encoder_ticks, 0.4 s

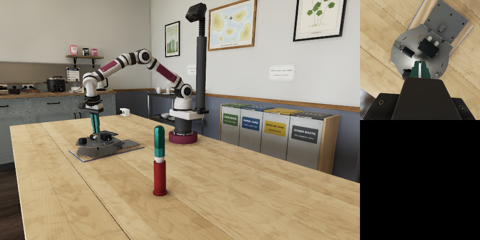R joints 4 48 72 -33 77 126, 476 -79 113, -10 -17 -98, -56 83 -9, 6. Camera 809 1027 377, -60 -78 -19, -80 61 1
2096,2599,2867,1671,2921,3480,6

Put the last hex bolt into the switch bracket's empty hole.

1954,2698,2733,1564,3079,3539,3
